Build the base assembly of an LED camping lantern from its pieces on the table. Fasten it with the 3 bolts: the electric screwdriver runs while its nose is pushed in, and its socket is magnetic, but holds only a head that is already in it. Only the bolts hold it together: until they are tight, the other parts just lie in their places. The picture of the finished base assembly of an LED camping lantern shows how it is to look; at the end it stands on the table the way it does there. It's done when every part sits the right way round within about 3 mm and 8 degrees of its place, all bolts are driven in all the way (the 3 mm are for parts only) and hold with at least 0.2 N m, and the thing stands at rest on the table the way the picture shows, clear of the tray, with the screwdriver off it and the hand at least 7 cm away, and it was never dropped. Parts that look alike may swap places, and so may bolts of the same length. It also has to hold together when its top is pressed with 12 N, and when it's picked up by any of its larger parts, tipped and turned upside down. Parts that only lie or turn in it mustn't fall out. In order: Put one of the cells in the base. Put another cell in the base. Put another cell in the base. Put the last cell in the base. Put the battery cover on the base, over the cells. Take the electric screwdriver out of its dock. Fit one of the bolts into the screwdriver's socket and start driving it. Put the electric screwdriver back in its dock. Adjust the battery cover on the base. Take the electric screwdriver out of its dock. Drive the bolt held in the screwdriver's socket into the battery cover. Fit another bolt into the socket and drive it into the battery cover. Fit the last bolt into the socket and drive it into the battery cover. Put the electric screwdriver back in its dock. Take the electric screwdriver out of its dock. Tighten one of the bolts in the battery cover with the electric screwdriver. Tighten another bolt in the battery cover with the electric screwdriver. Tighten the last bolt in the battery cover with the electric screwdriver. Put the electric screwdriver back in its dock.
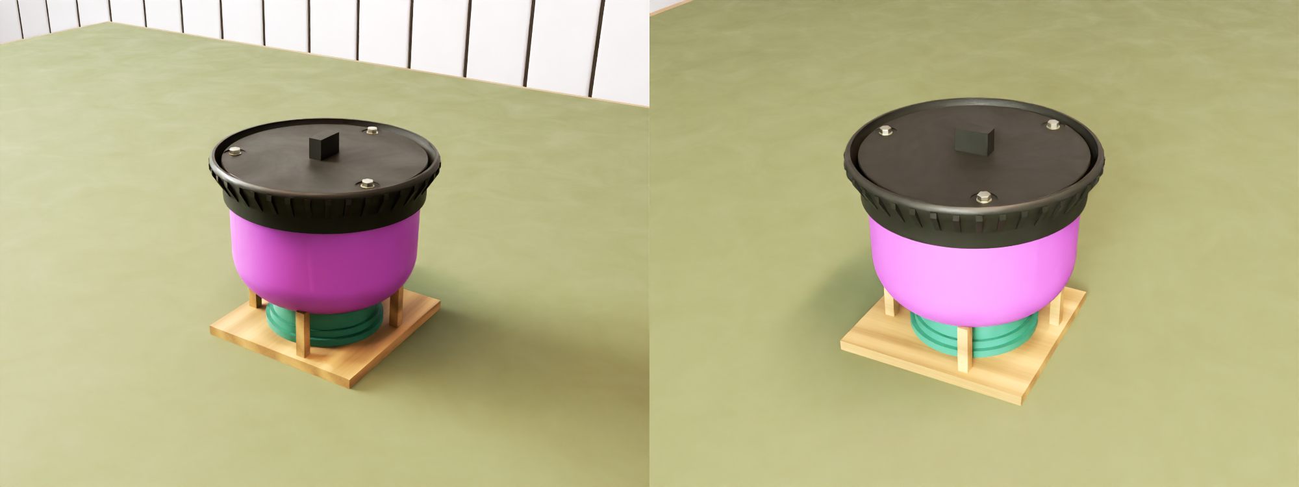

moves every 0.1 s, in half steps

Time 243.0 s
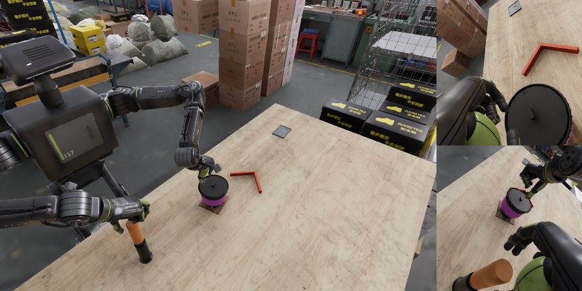C539 R431663356500600500567500575060t515509625i524584626m506585625r490540566l479539559e346600318 L487679416499600500459499409015t518475606i517432608m506457574r490459566l479461559e473611466

R497550499
R498550501
R498544501
R498534501
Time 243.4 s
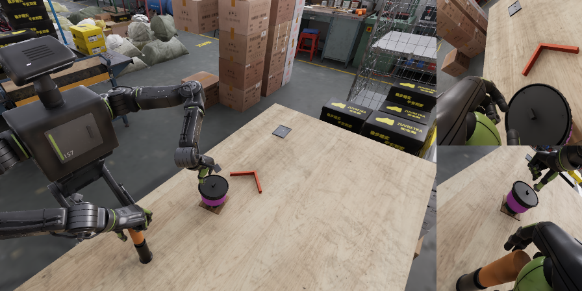C539 R431674356500600500567500575060t515509625i524584626m506585625r490540566l479539559e347605317 L486679416499600500459499409015t518475606i517432608m506457574r490459566l479461559e473611466

R498524501
R498520501
R498516501498500501500
R498514501
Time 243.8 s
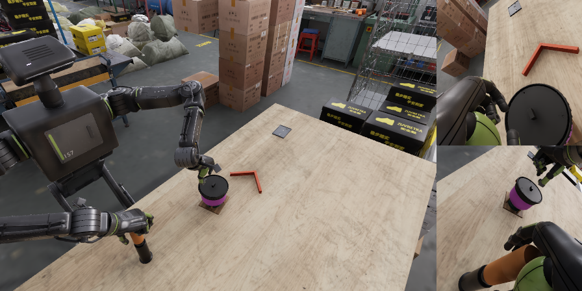C539 R431678356499600500567501575060t515509625i524584626m506585625r490540566l479539559e348608317 L486679416499600500459499409015t518475606i517432608m506457574r490459566l479461559e473611466

R498508501
hold
hold
hold
Re481618484
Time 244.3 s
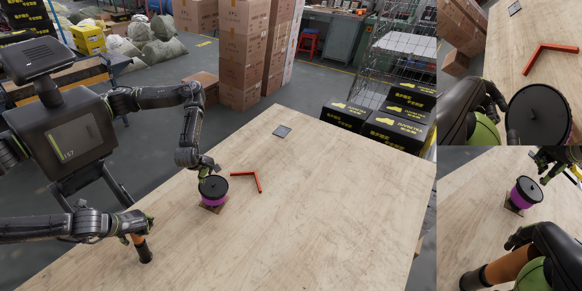C539 R431679356499600500567501575060t515509625i524584626m506585625r490540566l479539559e349609317 L486679416499600500459499409015t518475606i517432608m506457574r490459566l479461559e473611466

hold
hold
hold
hold
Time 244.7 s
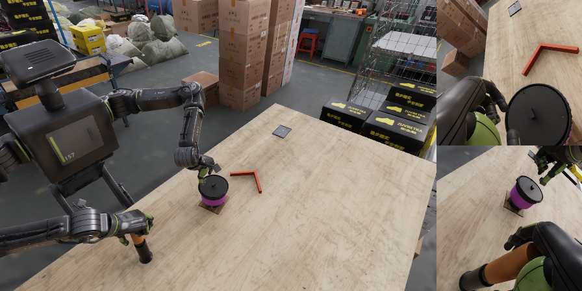C539 R431679355499600500567501575060t515509625i524584626m506585625r490540566l479539559e346623315 L486679416499600500459499409015t518475606i517432608m506457574r490459566l479461559e472613466

hold
R497500497
R493502494
R493502494
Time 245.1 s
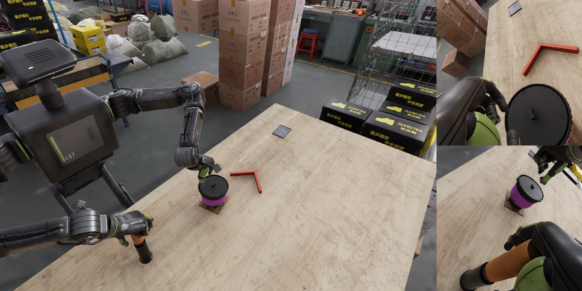C539 R431680355499600500567501575060t515509625i524584626m506585625r490540566l479539559e346624314 L487679416499600500459499409015t518475606i517432608m506457574r490459566l479461559e472613466

R496502500
R498504501
R498504501
R498502501
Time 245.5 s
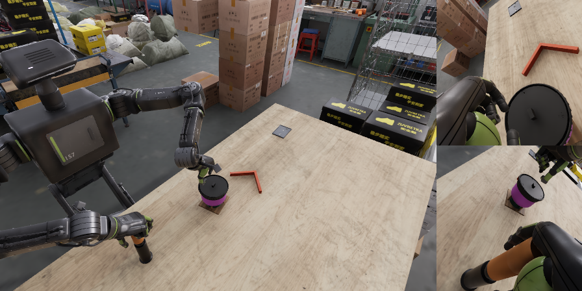C539 R431681354499600500567501575060t515509625i524584626m506585625r490540566l479539559e345624314 L486679416499600500459499409015t518475606i517432608m506457574r490459566l479461559e472613466

R498502501
R498504501
R498504501t500504500i500496500m500495500
Rt500505500
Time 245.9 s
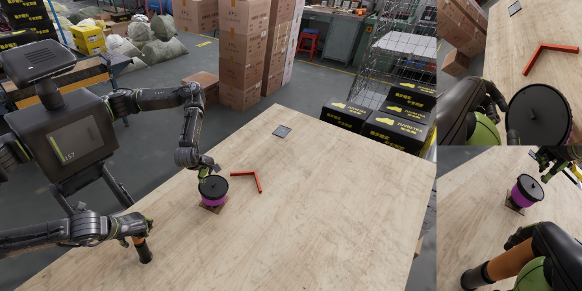C539 R431681355500600500567500575056t515511625i524582626m506582626r490540566l479539559e345625314 L486679416499600500459499409015t518475606i517432608m506457574r490459566l479461559e472613466

Ri500495500m500495500
Rt500504500i500495500m500495500
Rt500504500i500495500m500495500
Rt500504500i500494500m500495500
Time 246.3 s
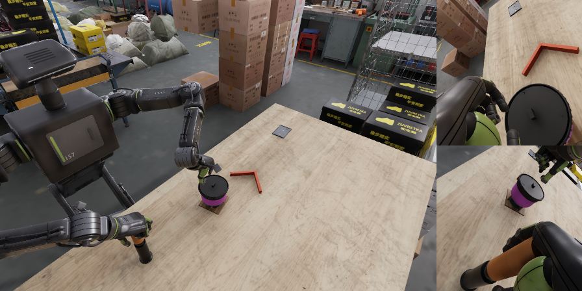C539 R431681355500600500567500575045t515516625i524576626m506576625r490540566l479539559e345625314 L486679416499600500459499409015t518475606i517432608m506457574r490459566l479461559e472613466

Rt500504500i500494500m500495500
Rt500504500i500494500m500495500
Rt500504500i500499500m500495500
Rt500505500m500495500
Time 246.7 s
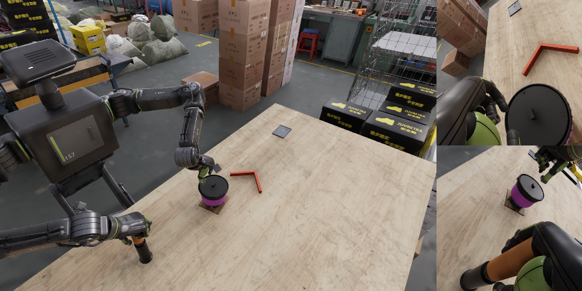C539 R431681355500600500567500575036t515521625i524573626m506571626r490540566l479539559e345625314 L487679416499600500459499409015t518475606i517432608m506457574r490459566l479461559e472613466

Rt500505500m500499500
Rt500505500
Rt500505500
Rt500505500
Rt500503499i499497499m500497499
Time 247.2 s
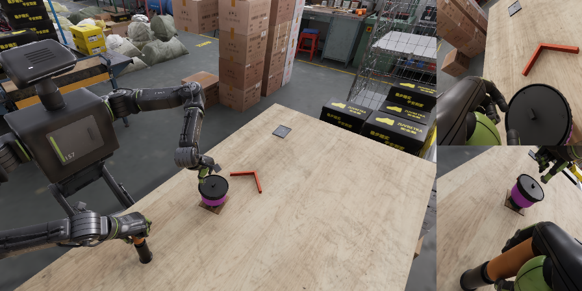C539 R431681355500600500567500575032t515526625i524574626m506571626r490540566l479539559e345625314 L486679416499600500459499409015t518475606i517432608m506457574r490459566l479461559e472613466

Rt501510497i499493498m500493497r500500499l500500499
Rt501518495i499489498m500490497r500500497l500500497
Rt502521493i499488497m500488496l501500497
Ri499488498r500500497
Rr500500497l501501498
Rl500500498
